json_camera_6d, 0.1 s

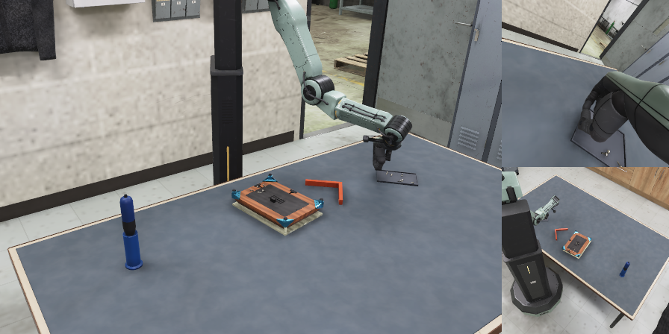R 476 2 1818, -5 85 52, 14 -51 85, 0, tips 22 47 128, 25 63 131, 8 52 83, -14 50 74. Base. Camera 836, 1 -90 -44
{"arm": {"position": [0.476, 0.002, 1.818], "rotation": [-0.989, -0.114, 0.091, 0.136, -0.510, 0.849], "gripper": 0.000, "thumb": [0.022, 0.047, 0.128], "index": [0.025, 0.063, 0.131], "middle": [0.008, 0.052, 0.083], "ring": [-0.014, 0.050, 0.074]}, "base": [0.000, 0.000, 0.000]}

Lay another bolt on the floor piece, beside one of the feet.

{"arm": {"position": [0.460, 0.001, 1.812], "rotation": [-0.959, -0.178, 0.220, 0.281, -0.495, 0.822], "gripper": 0.000, "thumb": [0.023, 0.049, 0.128], "index": [0.026, 0.061, 0.130], "middle": [0.008, 0.052, 0.083], "ring": [-0.014, 0.050, 0.074]}, "base": [0.000, 0.000, 0.000]}
